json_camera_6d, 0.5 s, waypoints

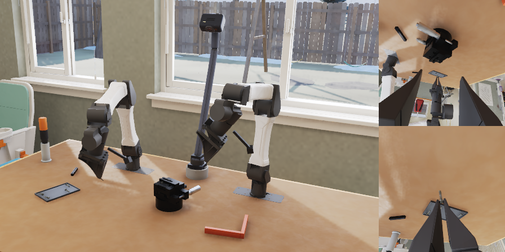R -343 191 1563, -32 86 38, -9 38 -92, 8. L 73 108 1431, -60 70 40, -30 26 -92, 64. Camera 728, 2 -96 -28
{"right": {"position": [-0.343, 0.191, 1.563], "rotation": [0.941, 0.335, 0.040, -0.094, 0.375, -0.922], "gripper": 0.008}, "left": {"position": [0.073, 0.108, 1.431], "rotation": [0.743, 0.668, -0.050, -0.299, 0.264, -0.917], "gripper": 0.064}}

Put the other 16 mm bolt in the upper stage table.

{"right": {"position": [-0.249, 0.170, 1.531], "rotation": [0.704, 0.552, 0.447, 0.285, 0.357, -0.890], "gripper": 0.004}, "left": {"position": [0.073, 0.108, 1.431], "rotation": [0.743, 0.667, -0.050, -0.299, 0.263, -0.917], "gripper": 0.064}}
